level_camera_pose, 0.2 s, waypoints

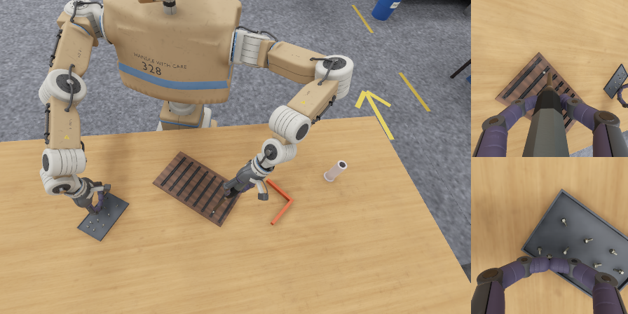R -372 861 276, 11 99 7, 12 6 -99, 0, tips 0 -7 130, 0 6 131. L 78 703 274, -39 91 -13, -86 -41 -28, 23, tips 0 19 146, 0 -21 146. Base. Camera 1637, 11 86 49, 99 -12 0
R407715319511599507512506401000t500500500i500500500 L519676319461591487414459472023t500500500i500500500 B500500500

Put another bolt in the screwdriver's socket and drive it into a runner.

R407715319511599507511506401000t500503498i500495497 L519676319461591487414459471008t500478491i500535482
